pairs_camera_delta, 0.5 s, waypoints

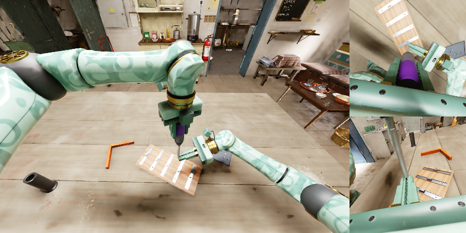R 26 174 499, -94 34 0, -24 -66 71, 2. L 15 51 382, 0 74 67, 91 -28 30, 33. Base. Camera 1344, 0 -73 -68

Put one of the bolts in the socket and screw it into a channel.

R: position x=-1 y=+0 z=-2 rotation rx=-3.3 ry=-9.3 rz=+10.1 grip=+2 | L: position x=+0 y=+1 z=+1 rotation rx=+0.3 ry=+0.2 rz=-0.2 grip=-10 | base forward=+0 left=+0 turn_left=+0.0
